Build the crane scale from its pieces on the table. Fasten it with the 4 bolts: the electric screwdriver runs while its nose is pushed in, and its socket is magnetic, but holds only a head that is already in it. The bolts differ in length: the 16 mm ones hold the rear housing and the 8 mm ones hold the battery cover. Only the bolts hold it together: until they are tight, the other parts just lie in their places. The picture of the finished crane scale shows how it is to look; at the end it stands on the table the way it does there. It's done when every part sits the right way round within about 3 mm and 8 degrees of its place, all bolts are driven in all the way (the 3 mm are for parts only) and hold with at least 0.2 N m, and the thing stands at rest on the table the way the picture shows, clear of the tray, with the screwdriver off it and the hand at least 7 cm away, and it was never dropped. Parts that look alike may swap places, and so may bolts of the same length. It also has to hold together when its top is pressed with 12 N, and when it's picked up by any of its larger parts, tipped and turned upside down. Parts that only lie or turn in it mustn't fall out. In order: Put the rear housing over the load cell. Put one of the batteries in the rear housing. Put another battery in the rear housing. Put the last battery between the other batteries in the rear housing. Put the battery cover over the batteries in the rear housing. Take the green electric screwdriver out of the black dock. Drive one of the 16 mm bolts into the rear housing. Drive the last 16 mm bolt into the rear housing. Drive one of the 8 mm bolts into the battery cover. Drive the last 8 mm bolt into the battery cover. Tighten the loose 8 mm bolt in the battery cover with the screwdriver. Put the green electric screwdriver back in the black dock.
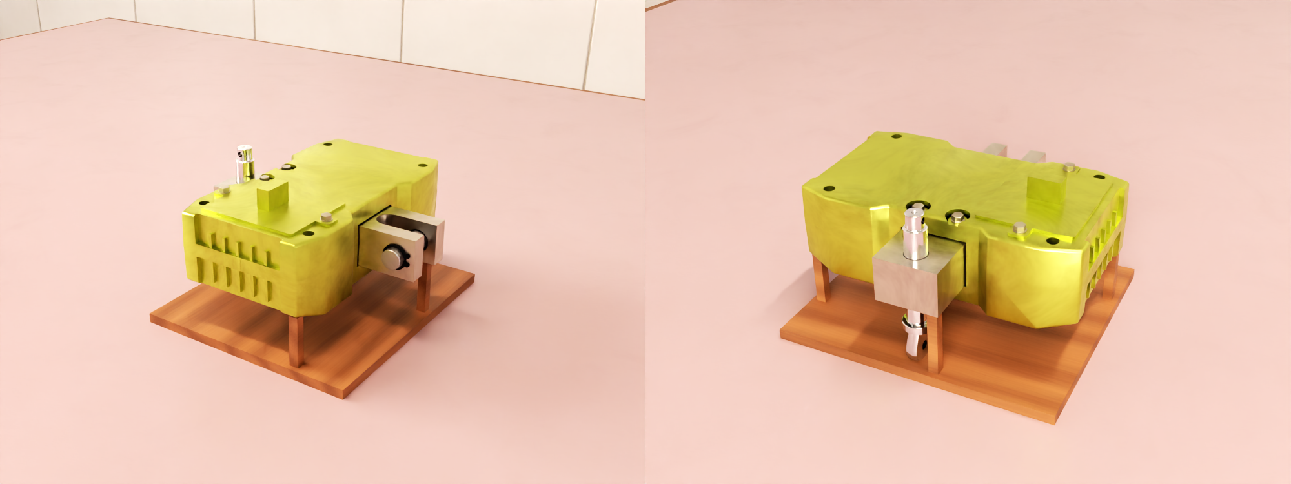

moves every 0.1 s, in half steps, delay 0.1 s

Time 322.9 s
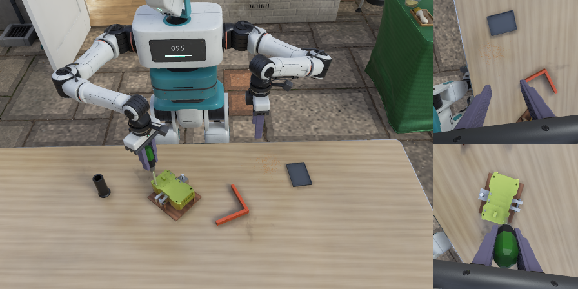C548 R438741445500600500447500415032e375680484 L532726471500600499505499400060e585689514

R502502499
hold
R500502500
R500502500
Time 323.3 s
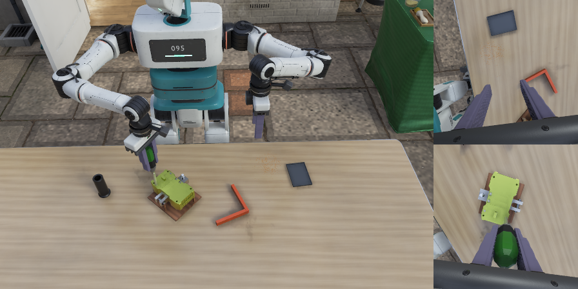C548 R438742445500600500447500415032e375680484 L532726471500600499505499400060e585689514

R500502500
R500502500
hold
hold
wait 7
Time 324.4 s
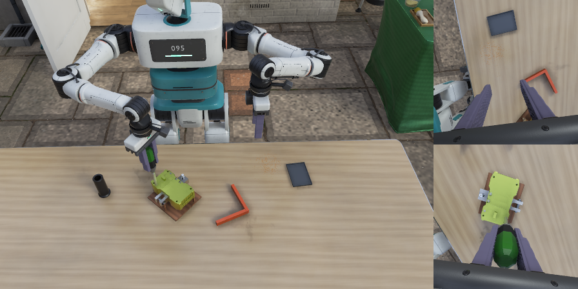C548 R438742445499600500447500415032e375681484 L532726471500600499505499400060e585689514

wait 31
R502502499
R504502499
hold
R501502502
R496502501
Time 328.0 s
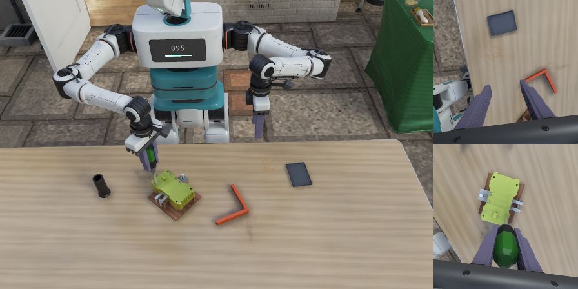C548 R438742445499600500447500415032e376681483 L532726471500600499505499400060e585689514

R496502501
R497502499
hold
hold
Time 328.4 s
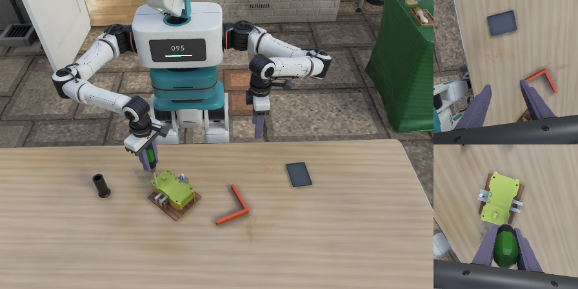C548 R438742445500600500447500415032e375681484 L532726471500600499505499400060e585689514

hold
hold
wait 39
R498506501
R498510501
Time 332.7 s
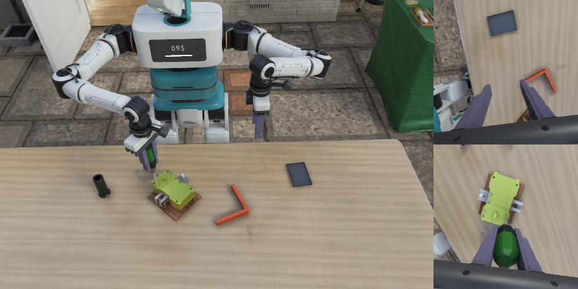C548 R438742445500600500447500415032e375681484 L532726471500600499505499400060e585689514

R498512501
R500512500
R500512500
R498512501
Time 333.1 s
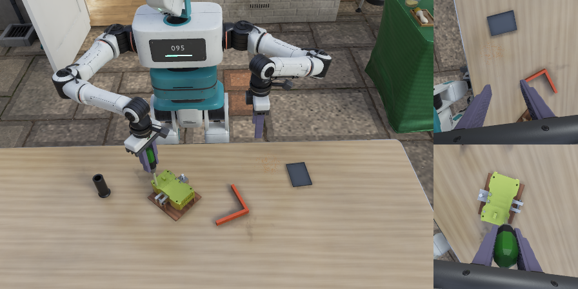C548 R438743445500600500447500415032e375681484 L532726471500600499505499400060e585689514

R498514501
R498516501
hold
hold
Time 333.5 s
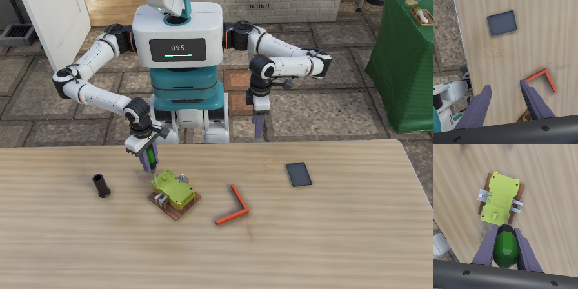C548 R438744445500600499447500415032e375682484 L532726471500600499505499400060e585689514

R498518501
hold
hold
hold
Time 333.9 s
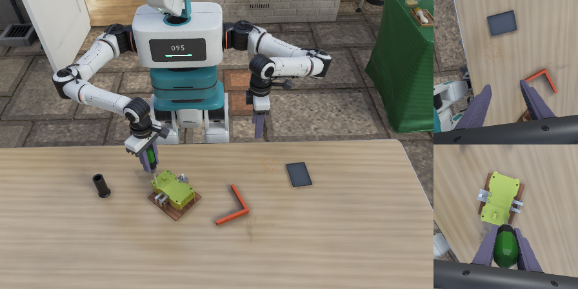C548 R438744445500600499447499415032e375682484 L532726471500600499505499400060e585689514

hold
hold
hold
hold
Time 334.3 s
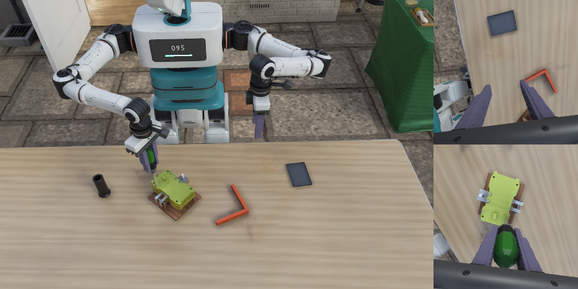C548 R438744445500600499447500415032e375682484 L532726471500600499505499400060e585689514

hold
hold
Re502524499
Le499500498
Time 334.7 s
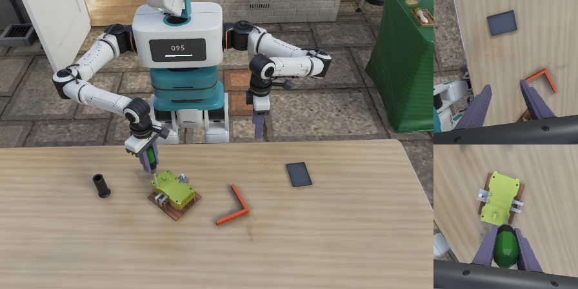C548 R438744445500600499447500415032e375682484 L532726471500600499505499400060e585689514

hold
hold
hold
hold
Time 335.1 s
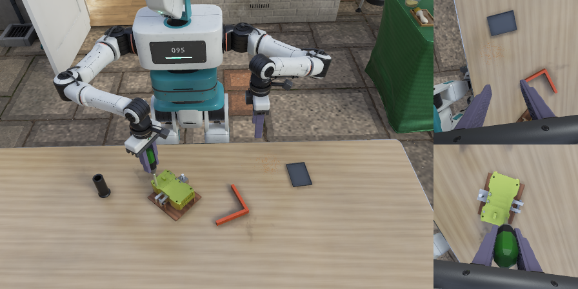C548 R438744445500600499448500415032e375684484 L532726471500600499505499400060e585689513

R498514501
hold
hold
hold
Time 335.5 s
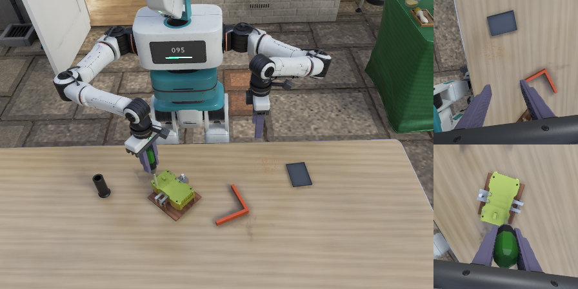C548 R438744445500600499447500415032e375684484 L532726471500600499505499400060e585689513

hold
hold
hold
hold
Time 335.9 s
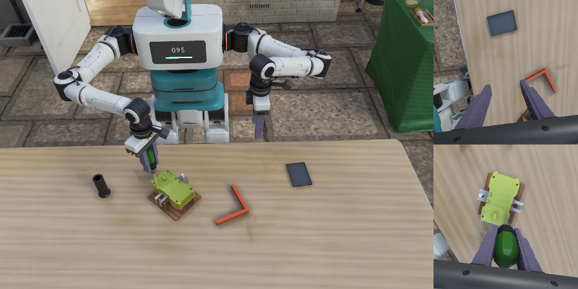C548 R438744445500600499447500415032e375684484 L532726471500600499505499400060e585689513

hold
hold
hold
hold
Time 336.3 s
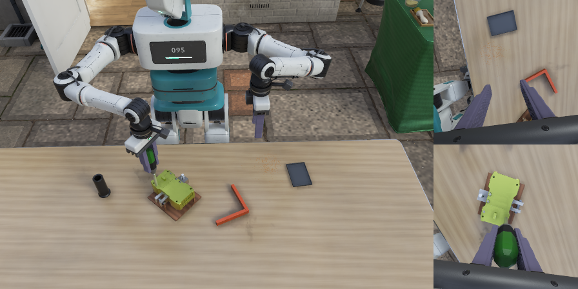C548 R438744445500600499447500415032e375684484 L532726471500600499505499400060e585689513

hold
hold
hold
hold
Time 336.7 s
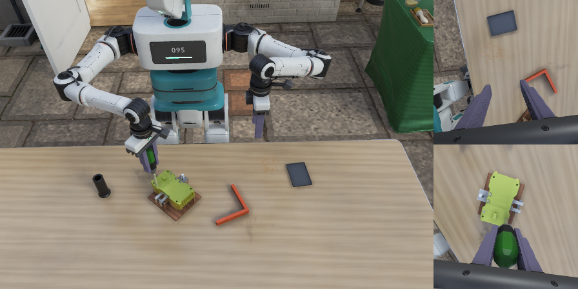C548 R438744445500600499447500415032e375684484 L532726471500600499505499400060e585689513

hold
hold
hold
hold
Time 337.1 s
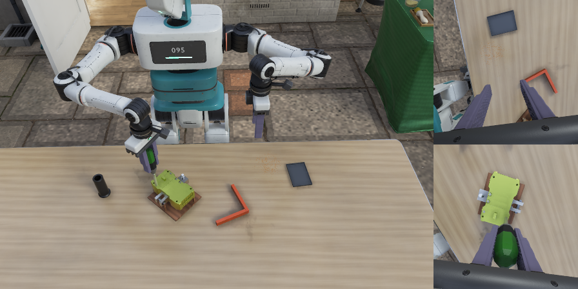C548 R438744445500600499447500415032e375684484 L532726471500600499505499400060e585689513

hold
hold
hold
hold
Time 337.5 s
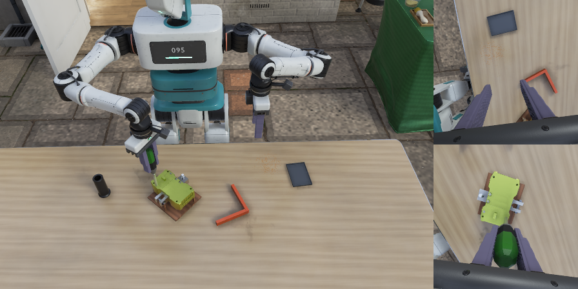C548 R438744445500600499447500415032e375684484 L532726471500600499505499400060e585689513

hold
hold
hold
hold
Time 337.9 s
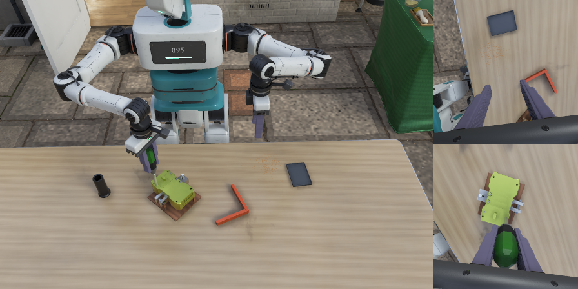C548 R438744445500600499447500415032e375684484 L532726471500600499505499400060e585689513

hold
hold
hold
hold
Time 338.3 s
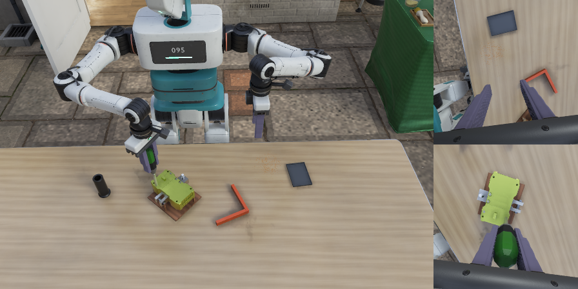C548 R438744445500600499447500415032e375684484 L532726471500600499505499400060e585689513

hold
hold
hold
hold
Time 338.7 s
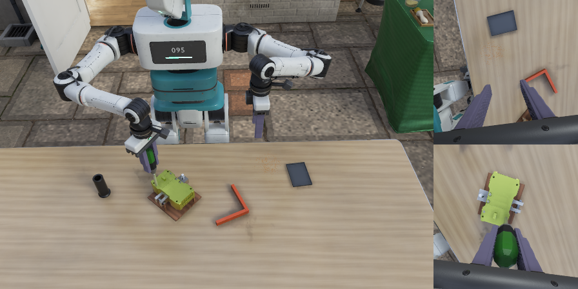C548 R438744445500600499447500415032e375684484 L532726471500600499505499400060e585689513

hold
hold
hold
R498510501
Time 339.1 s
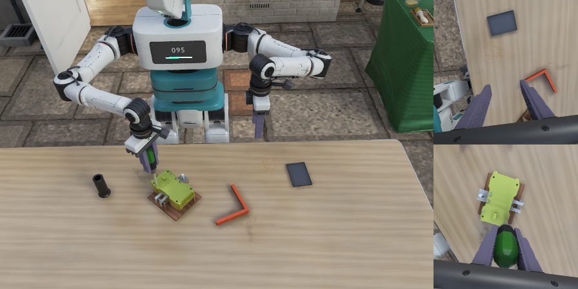C548 R438744445500600499447500415032e375684484 L532726471500600499505499400060e585689513

R498500501
R498484501
R496466501
R509458514
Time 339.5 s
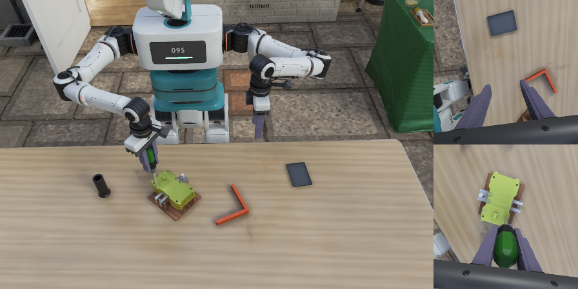C548 R438743445500600500447500415032e375683484 L532726471500600499505499400060e585689513

R529466539
R543484556
R546494559
R538502547
